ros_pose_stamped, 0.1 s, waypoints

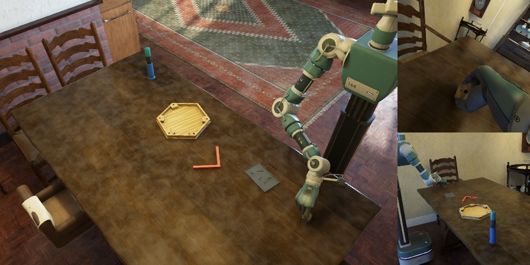R 489 132 792, 13 25 -96, 98 12 17, 22, tips 15 21 124, 15 71 125, 7 45 63, -10 43 56, -22 42 51. Base. Camera 1261 322 2011, -46 -52 -72, -73 68 -2
pose: {position: {x: 0.4892, y: 0.1320, z: 0.7916}, orientation: {x: -0.647, y: -0.749, z: -0.141, w: 0.032}}
gripper: {position: 0.0223}
thumb: {thumb_x: 0.0149, thumb_y: 0.0209, thumb_z: 0.1243}
index: {index_x: 0.0147, index_y: 0.0712, index_z: 0.1254}
middle: {middle_x: 0.0067, middle_y: 0.0452, middle_z: 0.0626}
ring: {ring_x: -0.0097, ring_y: 0.0429, ring_z: 0.0559}
little: {little_x: -0.0216, little_y: 0.0419, little_z: 0.0508}
base: {forward: 0.0000, left: 0.0000, turn_left: 0.000}

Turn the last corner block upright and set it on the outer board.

pose: {position: {x: 0.4894, y: 0.1310, z: 0.7904}, orientation: {x: -0.676, y: -0.701, z: -0.199, w: 0.115}}
gripper: {position: 0.0082}
thumb: {thumb_x: 0.0161, thumb_y: 0.0303, thumb_z: 0.1227}
index: {index_x: 0.0159, index_y: 0.0614, index_z: 0.1235}
middle: {middle_x: 0.0067, middle_y: 0.0441, middle_z: 0.0639}
ring: {ring_x: -0.0098, ring_y: 0.0425, ring_z: 0.0560}
little: {little_x: -0.0211, little_y: 0.0410, little_z: 0.0515}
